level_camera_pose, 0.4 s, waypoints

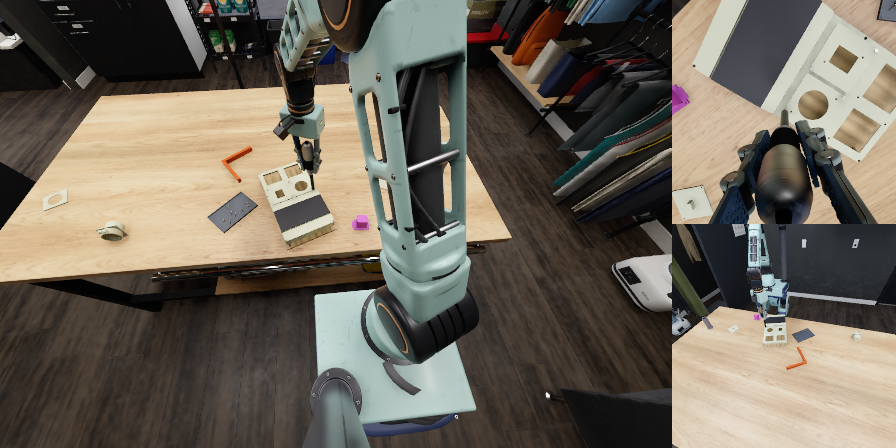R -81 505 504, 1 100 -2, -95 1 31, 31. Base. Camera 1428, 0 86 50, 100 0 0
R480626376501600498405501531031 B500500500

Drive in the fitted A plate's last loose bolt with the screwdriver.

R479626376502600498405502531019
